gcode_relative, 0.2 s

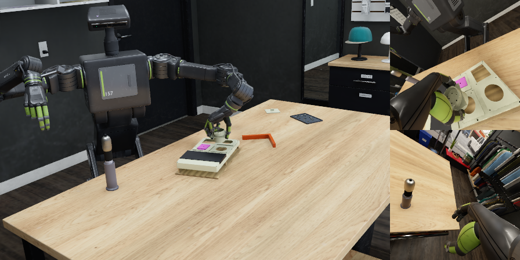R 432 -338 263, 0 -1 -100, 100 0 0, 56, tips 15 11 124, 24 82 126, 6 82 126, -9 40 66, -21 39 59. L 452 327 106, -2 -1 -100, 60 80 -1, 45, tips 15 -15 124, 24 -76 125, 6 -74 125, -10 -41 61, -21 -40 55. Base. Camera 2070 -336 731, -89 31 -32, 34 94 -6

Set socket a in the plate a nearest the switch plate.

T1 G91 G1 X0.0 Y0.0 Z0.0 A0.0 B0.0 C0.0 S56.5
T2 G91 G1 X2.5 Y3.2 Z-6.6 A0.0 B0.0 C0.0 S29.5
T2 M100 (thumb) 0.8 -1.0 0.0
T2 M100 (index) -0.3 1.4 0.7
T2 M100 (middle) 0.0 1.1 0.4
